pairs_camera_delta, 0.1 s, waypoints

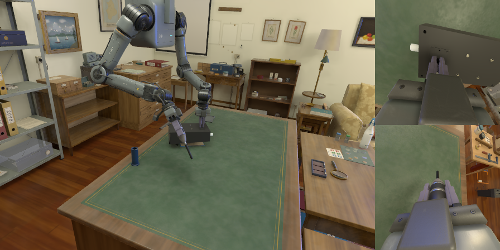R -30 40 1099, 43 88 -19, -18 -13 -98, 37. L 95 1 1562, -5 92 39, -99 2 -17, 7. Base. Camera 750, 5 -92 -40

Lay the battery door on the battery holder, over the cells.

R: position x=+0 y=-1 z=+0 rotation rx=+0.1 ry=-0.3 rz=+0.2 grip=-10 | L: position x=+0 y=+1 z=+1 rotation rx=-0.1 ry=+0.4 rz=+0.3 grip=-7 | base forward=+0 left=+0 turn_left=+0.0
